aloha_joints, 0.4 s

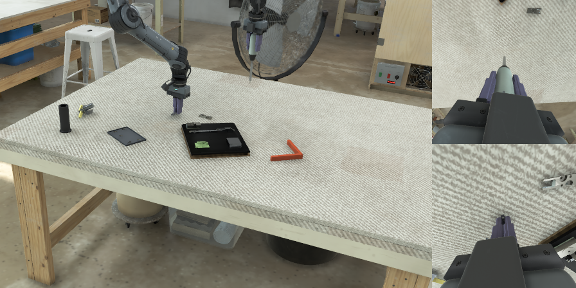R joints 27 8 -89 60 -43 -46 23, 260 -12 788, -1 -2 -100, 99 15 -1, 6. L joints 84 43 -113 97 -64 -8 53, 462 260 1070, 0 1 -100, -100 0 0, 35. Torso joints 683. Base. Camera 1584 -1582 1663, -51 73 -45, 80 60 6
[1.463, 0.754, -1.970, 1.688, -1.116, -0.137, 0.918, 0.37, 0.478, 0.137, -1.549, 1.054, -0.744, -0.798, 0.400, 0.07, 0.683, 0.000, 0.000, 0.000]

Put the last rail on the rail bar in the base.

[1.465, 0.755, -1.969, 1.688, -1.119, -0.133, 0.917, 0.00, 0.475, 0.213, -1.436, 1.294, -0.965, -0.936, 0.550, 0.00, 0.683, 0.000, 0.000, 0.000]
